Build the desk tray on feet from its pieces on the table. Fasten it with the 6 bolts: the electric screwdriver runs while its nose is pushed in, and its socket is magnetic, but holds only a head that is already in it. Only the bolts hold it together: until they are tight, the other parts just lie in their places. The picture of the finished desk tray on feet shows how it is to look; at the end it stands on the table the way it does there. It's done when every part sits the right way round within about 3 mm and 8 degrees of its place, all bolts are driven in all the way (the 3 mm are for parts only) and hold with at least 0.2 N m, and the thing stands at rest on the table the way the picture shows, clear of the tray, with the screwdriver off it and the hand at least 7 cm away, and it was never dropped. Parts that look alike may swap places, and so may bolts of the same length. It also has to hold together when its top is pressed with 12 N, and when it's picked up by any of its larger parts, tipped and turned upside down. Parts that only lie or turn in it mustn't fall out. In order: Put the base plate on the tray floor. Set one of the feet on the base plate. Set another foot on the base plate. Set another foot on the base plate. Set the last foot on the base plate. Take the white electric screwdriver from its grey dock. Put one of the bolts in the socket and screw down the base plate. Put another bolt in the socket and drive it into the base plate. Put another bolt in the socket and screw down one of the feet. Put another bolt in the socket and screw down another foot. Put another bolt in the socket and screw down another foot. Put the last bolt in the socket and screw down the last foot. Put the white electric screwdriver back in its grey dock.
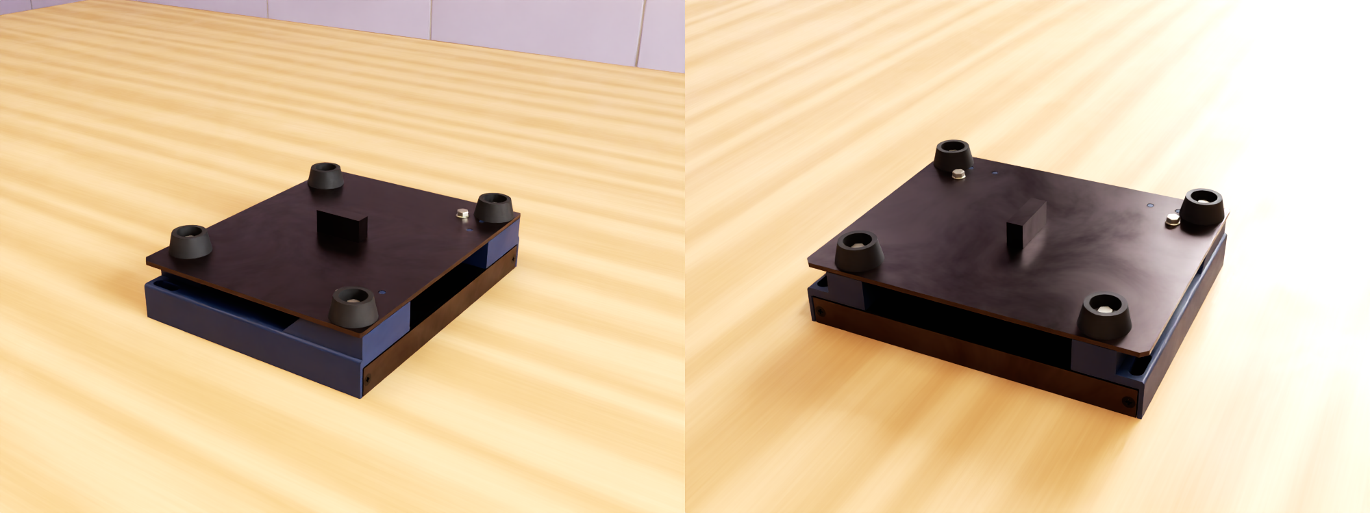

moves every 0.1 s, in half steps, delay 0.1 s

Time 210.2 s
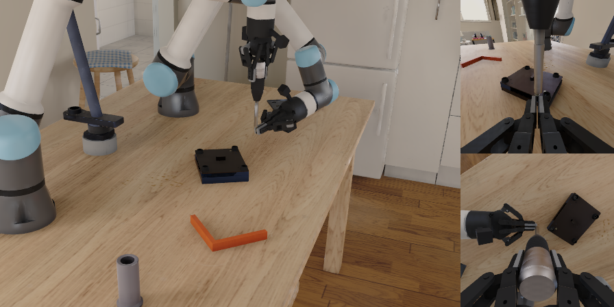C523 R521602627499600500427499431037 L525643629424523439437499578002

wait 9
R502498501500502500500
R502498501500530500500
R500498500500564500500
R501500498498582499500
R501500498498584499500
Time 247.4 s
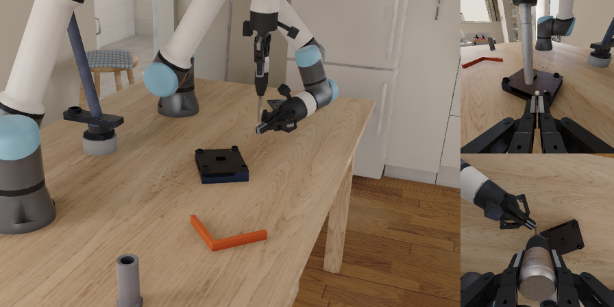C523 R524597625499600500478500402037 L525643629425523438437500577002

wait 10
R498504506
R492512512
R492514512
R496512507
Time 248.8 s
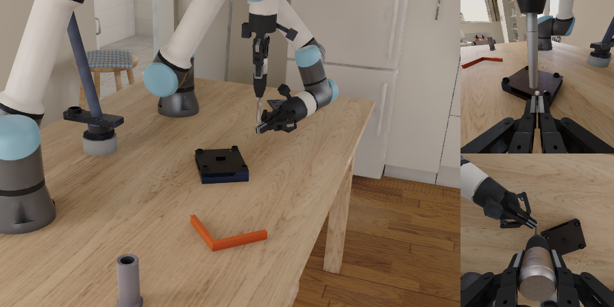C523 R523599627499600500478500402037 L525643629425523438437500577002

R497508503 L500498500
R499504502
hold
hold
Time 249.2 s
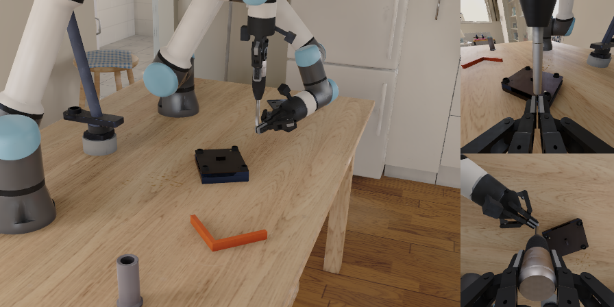C523 R522601628499600500478500402037 L525642629425523438437500577002

hold
hold
hold
hold
hold
hold
R500500500
R500502500
R500502500
R500502500
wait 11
R500500500
R500500500500526500500
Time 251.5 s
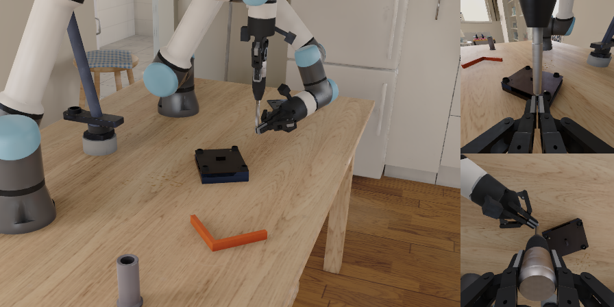C523 R522602628499600500478500402037 L525643629425523438437500577002

R500500500500562500500
R500500500500582500500
R500500500500584500500
R500498500500556500500
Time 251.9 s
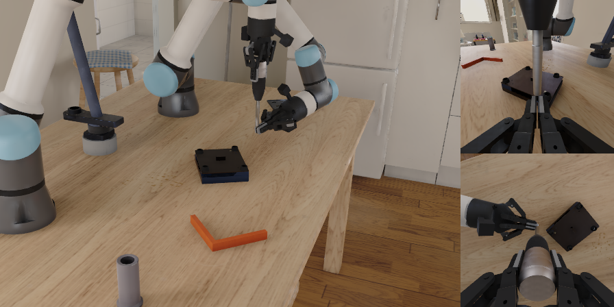C523 R522602628500600500436500423037 L525642629425523438437500577002

hold
R500498500499498502500
R500498500499492502500
R500498500500492500500
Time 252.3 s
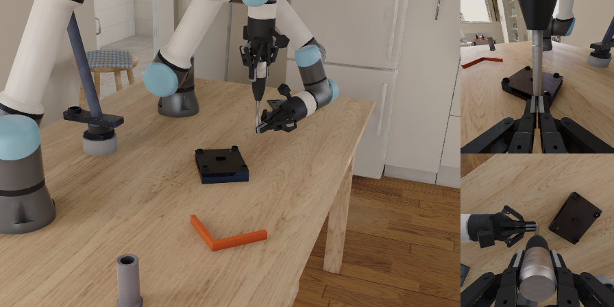C523 R522602628499600501426500433037 L525642629425523438437500577002

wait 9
R500496500
hold
hold
R500496500
hold
hold
hold
hold
hold
hold
hold
L500500500500500500514
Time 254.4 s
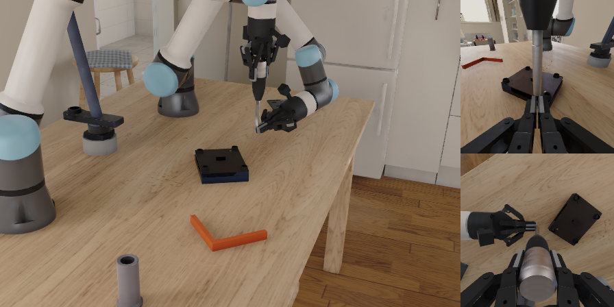C523 R522602628500600501427500431037 L525642629425523438437500577002

L500502500500500500508
hold
hold
hold
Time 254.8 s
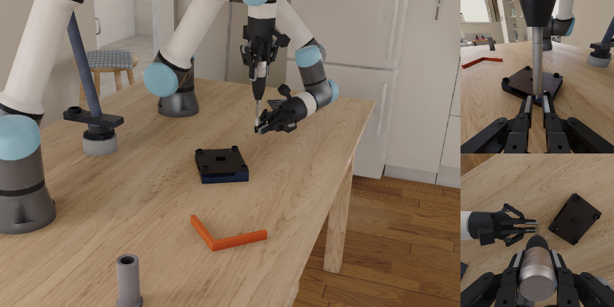C523 R522601628500600501427500431037 L525642629425523438437500577014

hold
hold
hold
hold
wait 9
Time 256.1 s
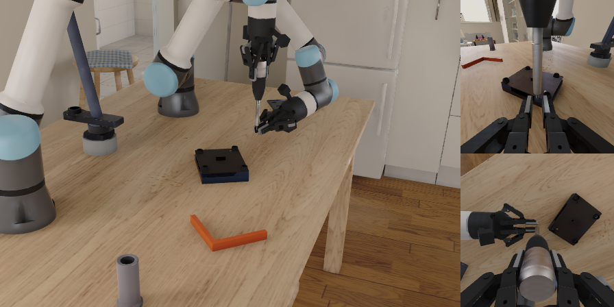C523 R522601628500600501427500431037 L525642629425523438437500577014

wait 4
R497494497 L505498507
R494488492500498500500 L511498515500500500496
R490484484500488500500 L519496530500500494500
R487484473500478500500 L523494547501500487500
R483484459498464499500 L521496567502500480506
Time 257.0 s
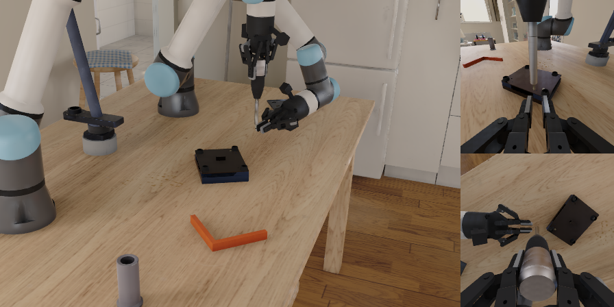C523 R521600626500600501430500428037 L527642633425524438437501577014

R481486449497452500500 L523502584502500473500
R482490444499444502500 L519502594505500467500
R482494442500440500500 L515502598509500463500
R482494439498438499500 L517502600512500462500
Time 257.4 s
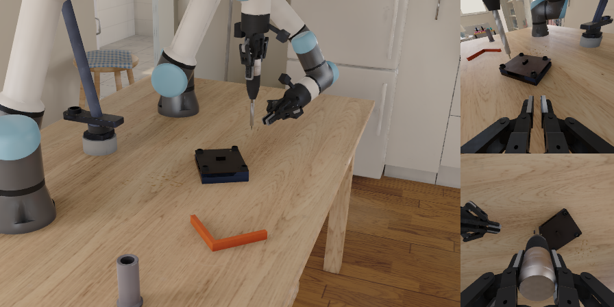C523 R517597615499600500459500409037 L532642650432538438437512577010

R482498439497438500500 L517504600515498465500
R485508441499442502500 L518504601517498465500
R486518446500444500500 L520502605520498465500
R487532451498450499500 L520502605523496467500
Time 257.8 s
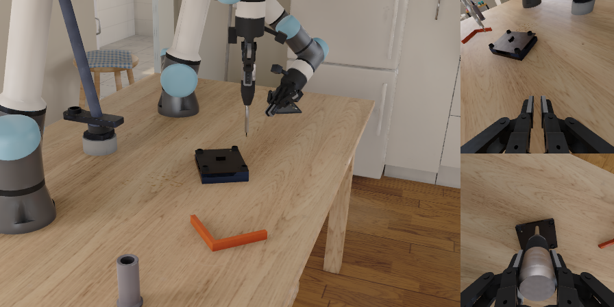C523 R513598602500600500504500400037 L536643673446561441440522577010

R487542460497456500500 L520504605525496469500
R489544470499468502500 L518504604528496468500
R494538479500480500500 L518502604531494471500
R498528487500488500500 L520502605531492474500
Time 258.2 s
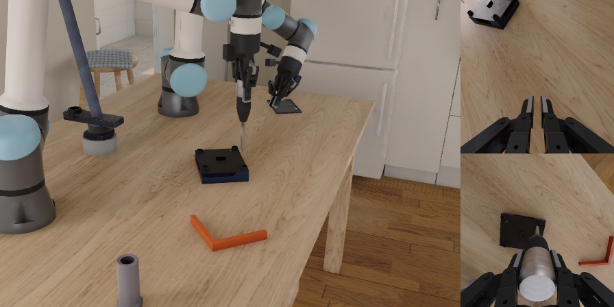C523 R511607593500600499536499407037 L540643696465580451442523578010

R498516496 L520506602532490475500
R499506502 L518514601534490476500
R499500502 L520522602534490476500
L520530602535488478500
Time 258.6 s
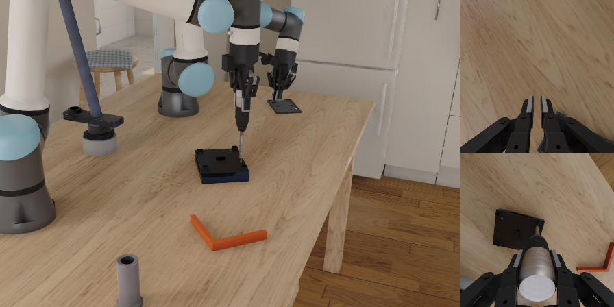C523 R510611591500600499541499409037 L544645718484594469440516578010

R500498500 L518534595536486481500
L516534585531486482500
L512532571527488484500
L509524550522492490500
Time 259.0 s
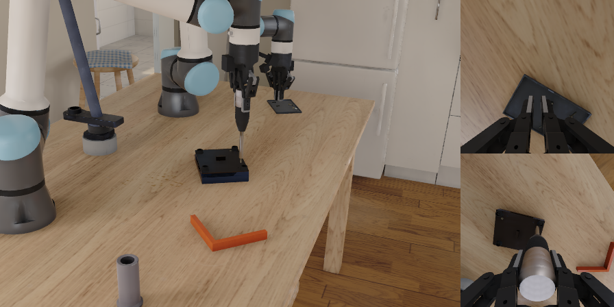C523 R510612591500600499541499409037 L548652739501600491434507575010

L508516531515494492500
L505508515
L502502504504498498500
L502500501503500500500
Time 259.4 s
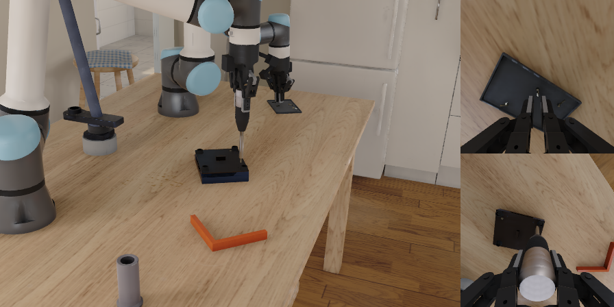C523 R510611591500600499541499409037 L550656747507600501431504572010

hold
hold
hold
hold
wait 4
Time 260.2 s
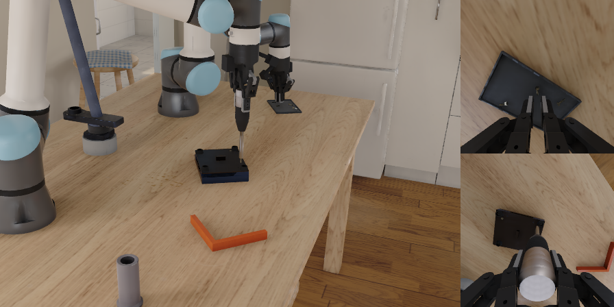C523 R510611591500600499541499409037 L550656747507600503431503572010

hold
hold
hold
hold
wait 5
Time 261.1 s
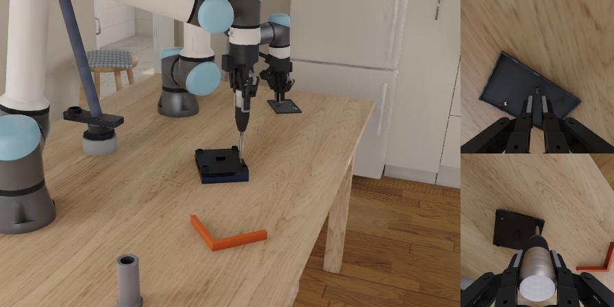C523 R510611591500600499541499409037 L550656747507600503431503572010

hold
hold
hold
hold
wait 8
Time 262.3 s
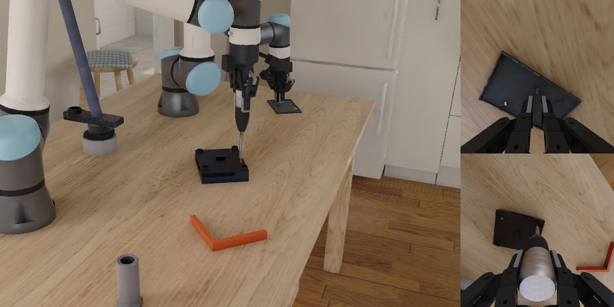C523 R510611591500600499541499409037 L550656747507600503431503572010

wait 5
R497502500 L500506500500498500500
R493510499 L500514500500496500500
R491514498 L500520500500494500500
R494512498 L500518500
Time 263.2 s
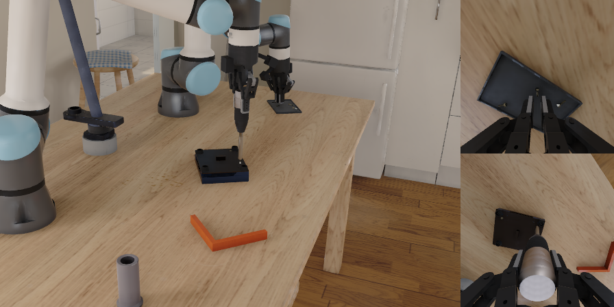C523 R509613591500600499541499409037 L550657747507600503430503571010

R498508499 L500512500
R500502500 L500504500500500500490
hold
hold
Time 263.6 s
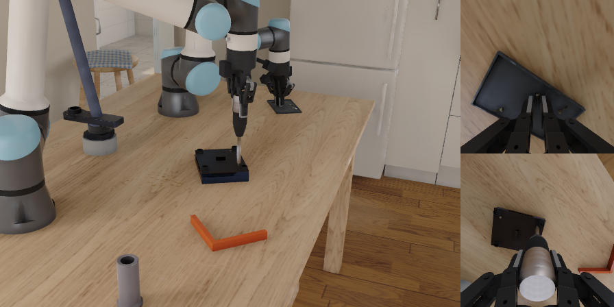C523 R509615591500600499541499409037 L550659747506600503428503570010

hold
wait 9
R500500500
R500502500
R500504500
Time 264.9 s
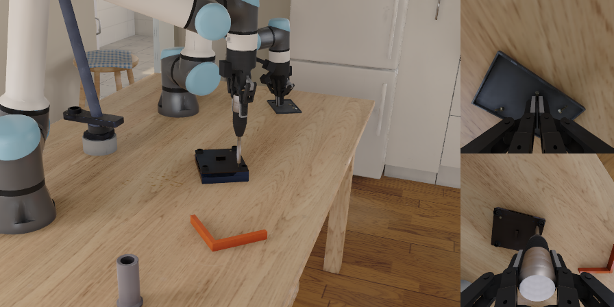C523 R509615591500600499541499409037 L550660747507600503428503570002

hold
R500502500
R500502500
R500502500
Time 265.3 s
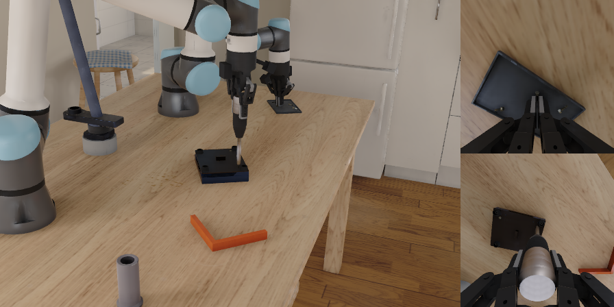C523 R509616591500600499541499409037 L550660747507600503428503570002

R500502500
hold
hold
hold
